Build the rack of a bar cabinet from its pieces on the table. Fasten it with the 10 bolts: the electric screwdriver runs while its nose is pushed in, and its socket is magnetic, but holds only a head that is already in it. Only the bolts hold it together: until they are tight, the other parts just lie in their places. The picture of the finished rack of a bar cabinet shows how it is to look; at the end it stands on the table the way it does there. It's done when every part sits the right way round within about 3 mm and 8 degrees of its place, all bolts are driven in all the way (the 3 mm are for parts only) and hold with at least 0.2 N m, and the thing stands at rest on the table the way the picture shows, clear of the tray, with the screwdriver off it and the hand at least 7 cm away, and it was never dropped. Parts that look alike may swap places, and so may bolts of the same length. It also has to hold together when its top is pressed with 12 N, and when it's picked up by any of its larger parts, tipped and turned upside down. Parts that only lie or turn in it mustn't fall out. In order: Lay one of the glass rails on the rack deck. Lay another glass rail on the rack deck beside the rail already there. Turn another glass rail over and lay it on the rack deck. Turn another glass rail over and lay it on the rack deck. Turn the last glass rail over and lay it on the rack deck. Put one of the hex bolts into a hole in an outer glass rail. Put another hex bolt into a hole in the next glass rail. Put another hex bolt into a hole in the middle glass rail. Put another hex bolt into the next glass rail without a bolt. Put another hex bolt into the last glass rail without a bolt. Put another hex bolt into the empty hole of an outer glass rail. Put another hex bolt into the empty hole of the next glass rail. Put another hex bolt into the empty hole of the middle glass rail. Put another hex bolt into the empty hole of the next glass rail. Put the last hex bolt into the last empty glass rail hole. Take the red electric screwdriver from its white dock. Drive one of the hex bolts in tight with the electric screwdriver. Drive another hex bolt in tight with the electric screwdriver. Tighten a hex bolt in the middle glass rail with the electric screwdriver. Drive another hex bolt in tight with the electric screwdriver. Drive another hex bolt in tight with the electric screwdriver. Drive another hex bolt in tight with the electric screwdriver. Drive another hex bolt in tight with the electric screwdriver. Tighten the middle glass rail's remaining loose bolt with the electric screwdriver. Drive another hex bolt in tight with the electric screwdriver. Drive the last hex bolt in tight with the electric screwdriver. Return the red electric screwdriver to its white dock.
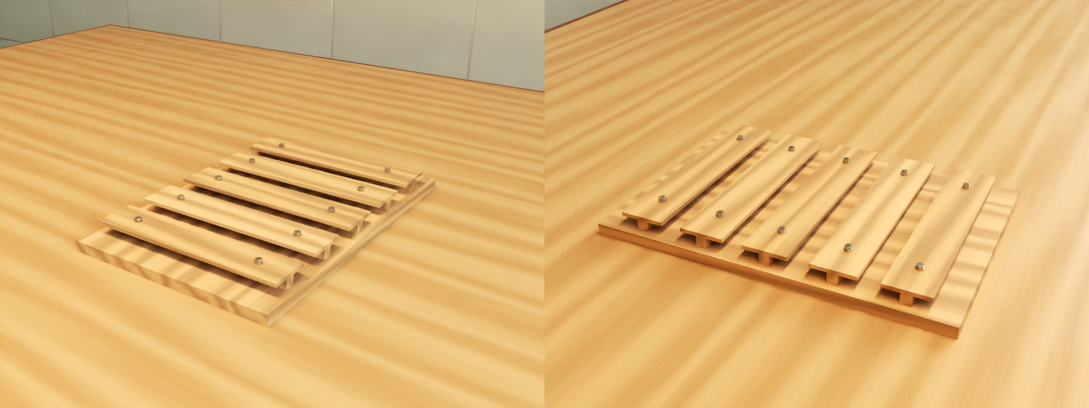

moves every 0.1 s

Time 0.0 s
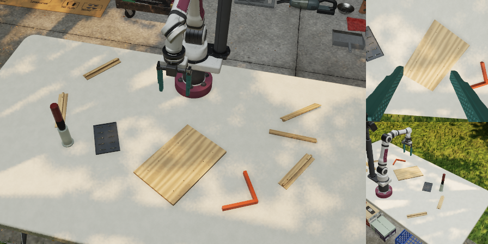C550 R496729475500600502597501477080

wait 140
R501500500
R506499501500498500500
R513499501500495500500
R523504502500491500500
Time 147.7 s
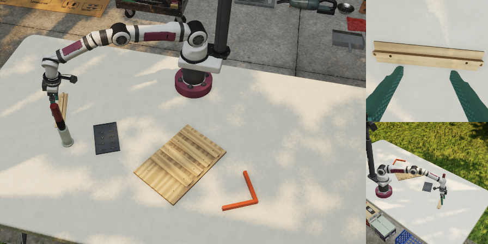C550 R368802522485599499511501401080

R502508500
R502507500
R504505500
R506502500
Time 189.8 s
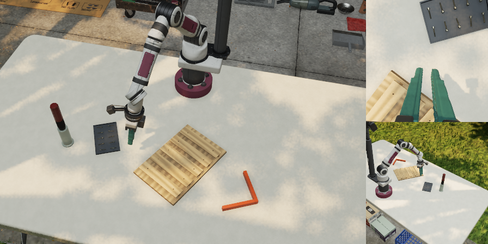C550 R452787468481598498511504599014

R469497536502483506500
R472497534502483506500
R476498529502485505500
R480499523502489504500
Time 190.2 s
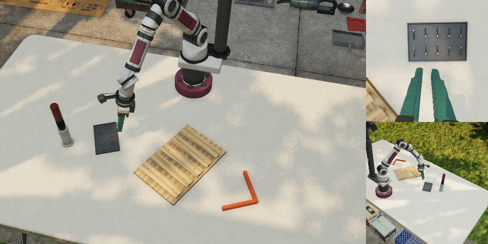C550 R441786482475597494487503599014

R486501515502493503500
R491502509501495501500
R496502504
hold
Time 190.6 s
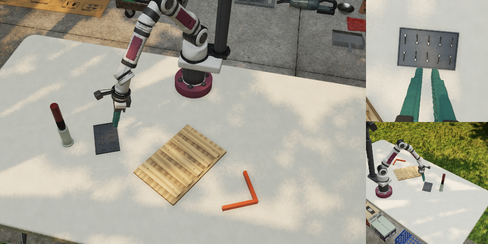C550 R436787486474596493479502598014

hold
hold
hold
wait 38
R499499500500500501500
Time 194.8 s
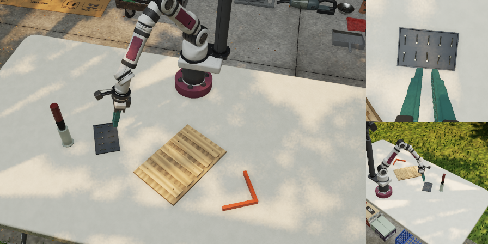C550 R436787486474596493479501598014

R495495500500500502500
R488492498500500503536
R475497494499500506500
R463507490498500509500
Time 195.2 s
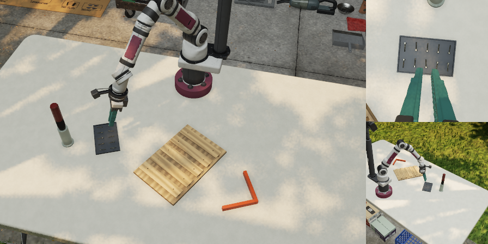C550 R431785485469595493479501598015

R458517489497500510500
R459523490497500511500
R466525491498500510500
R474523493498500507500
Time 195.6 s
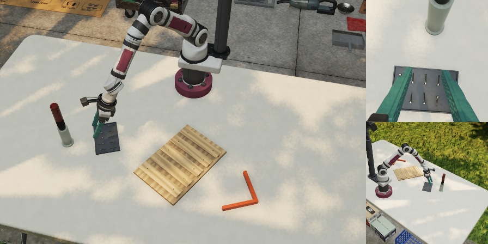C550 R415794481457590490479501598050

R484519497499500505500
R492516499499499503500
R497511499
R499507499
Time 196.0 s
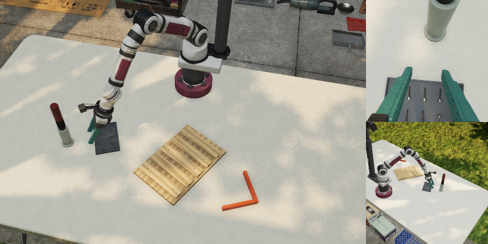C550 R411801481453588489478501598050

R500503500
hold
R500500500
hold
hold
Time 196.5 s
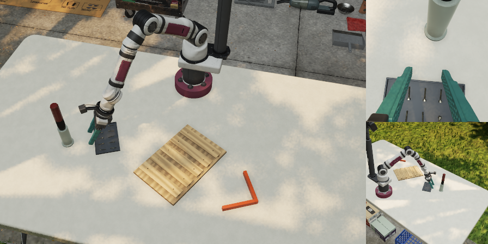C550 R411802481453587489478501598050

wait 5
R500501500
R500505500
R500508499
R501508499
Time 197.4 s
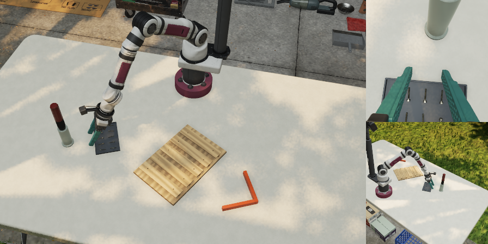C550 R411804480453587489478501598050

R503506500
R505504502
R507502502
R510500502
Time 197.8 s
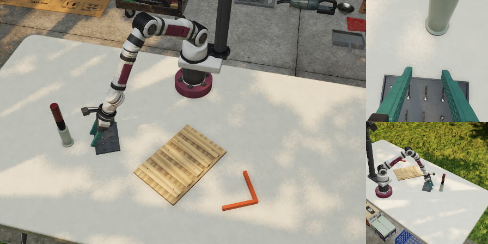C550 R412805481452587488478501598050

R515501503
R518501505
R519501505
R520502505
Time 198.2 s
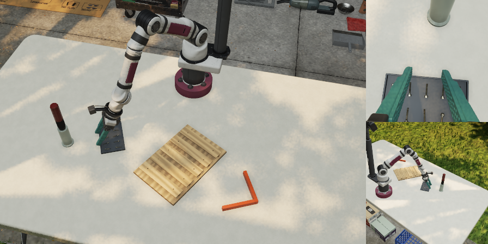C550 R419804482452587488478501598050

R521504507
R518503506
R518502505500501499500
R517502505
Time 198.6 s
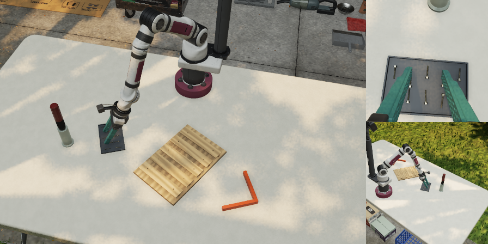C550 R426804484452587488479501598050

R515502505
R509501504
R503498502
R500494501
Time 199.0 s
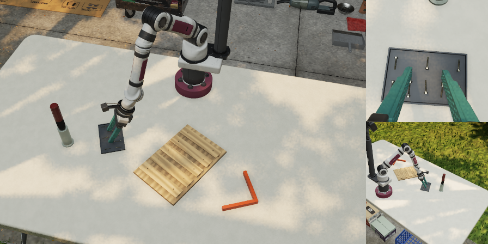C550 R429804485452587489479501598050

R500491501
hold
hold
R500500500
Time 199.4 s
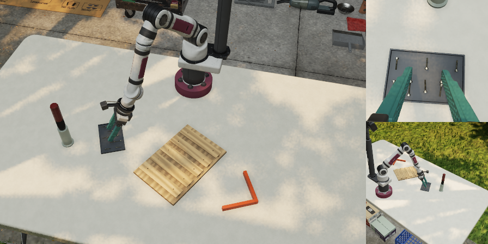C550 R429802485453587489479501598050

hold
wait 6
R500499500
R500493500
R501487501
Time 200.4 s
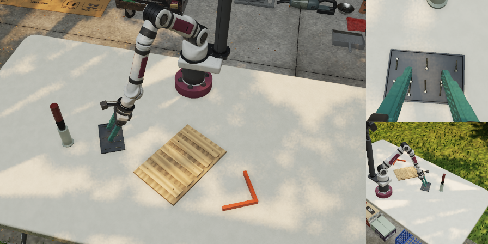C550 R429800485453587489479501598050

R505481502501500499500
R512478503501500497464
R523477505501500494500
R533479507502500491500
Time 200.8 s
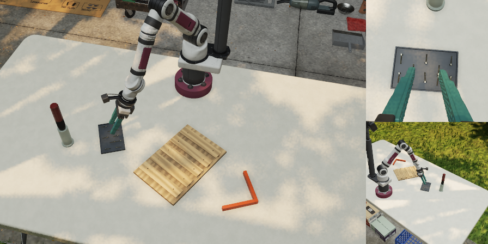C550 R434792486456589489479501598033

R537484508503500489500
R536489508503500489500
R532494506502500491500
R527498505501500493500
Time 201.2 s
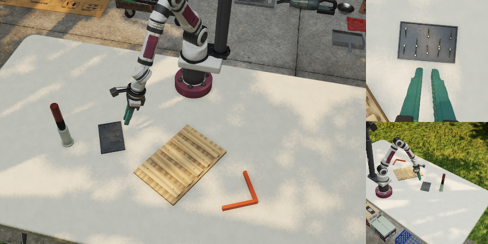C550 R449786489468594492479501598014

R518502504501500495500
R510504502501500496500
R505504501
hold
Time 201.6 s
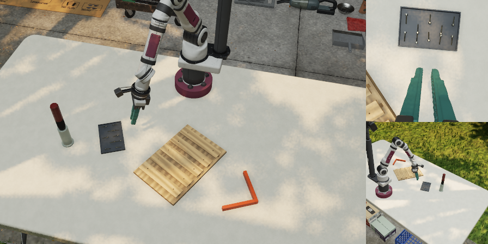C550 R454787490473596493479501598014

hold
hold
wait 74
R499499499
R497495497500501499500
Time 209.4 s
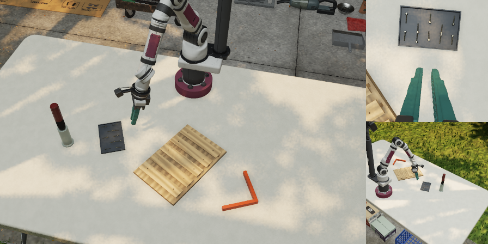C550 R454787490473596493479501598014

R492493494500503496495
R484495488500507493500
R477501482500510489500
R473507479500512487500
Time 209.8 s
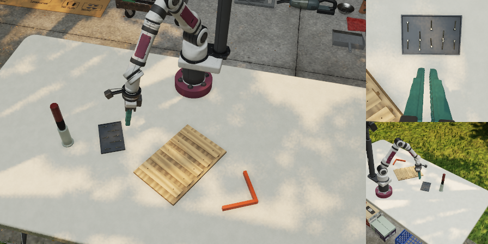C550 R448785485483598496488502599008

R472512477500512487500
R472516476500512487500
R473519477500512488500
R474521479499512489500
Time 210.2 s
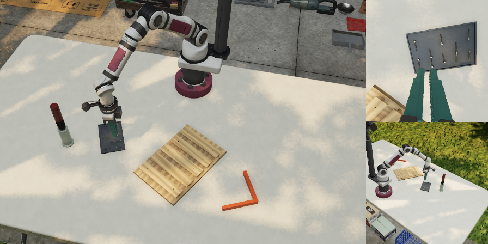C550 R436791476502600498506502600008

R477522482499510490500
R482522486499508492500
R488520490499506495500
R493515494
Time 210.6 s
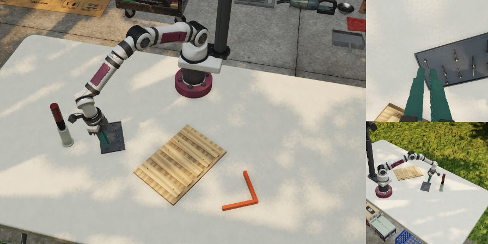C550 R428800470515599496519501598008

R497510498500501500500
hold
R499502500
hold
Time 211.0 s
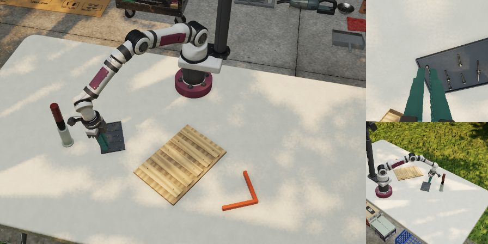C550 R427803469515599496519501598008

hold
hold
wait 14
R500501500500498500500
R500503500500495500500
